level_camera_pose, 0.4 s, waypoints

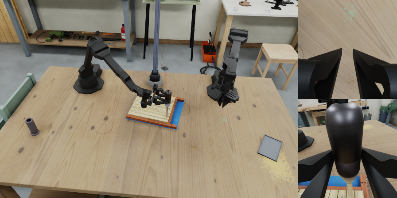R 105 832 932, 95 24 -22, -23 0 -97, 36. L 398 853 907, 0 100 -2, 62 -1 -79, 17. Camera 1005, 0 66 75, 100 0 0
R526708483595524478477500403036 L600713477500600498562499421017

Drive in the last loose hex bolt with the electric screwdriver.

R526708483594524478477500403032 L599713477500600498562499421016
